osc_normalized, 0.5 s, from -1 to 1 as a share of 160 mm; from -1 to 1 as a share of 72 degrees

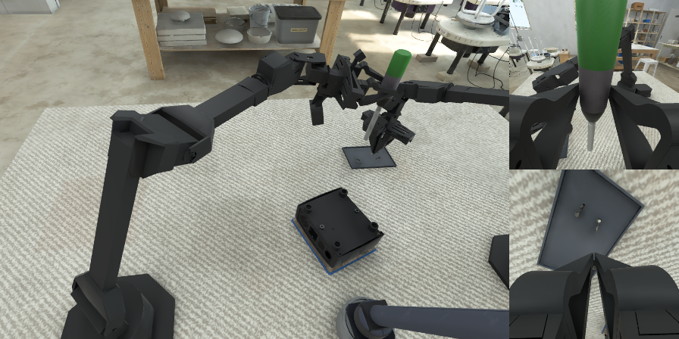R 458 -218 47, -9 9 -99, -86 -51 3, 2. L 357 -95 326, -16 -97 -16, -99 17 -1, 32. Camera -121 261 625, 67 -13 -73, -14 -99 5

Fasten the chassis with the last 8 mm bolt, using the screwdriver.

[-0.175, 0.222, 0.281, 0.342, 0.285, 0.077, 1.00, 0.000, 0.000, 0.000, 0.000, 0.000, 0.000, 0.16]
